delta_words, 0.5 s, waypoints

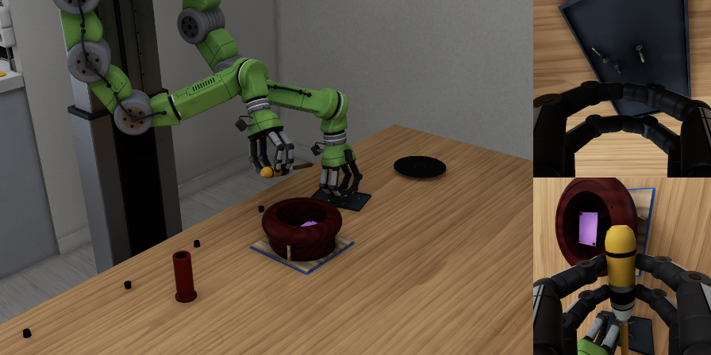R -8 730 1563, 23 84 -49, -73 48 49, 22, tips 19 -20 145, 18 18 145, -18 19 145, -18 -19 145. L 170 856 1645, 12 98 -15, 75 1 66, 0, tips 18 5 130, 18 -5 130, -18 -5 129, -18 5 130. Base. Camera 883, -2 43 90, 100 4 0

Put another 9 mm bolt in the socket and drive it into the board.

R right 18 up 59 near 46 tipnear 27 ccw 18 tipleft 6 close 14t500527487i499460476m499460476r499541476 L near 1 cw 1t500492495i500512492m500511493r500489493 B500500500
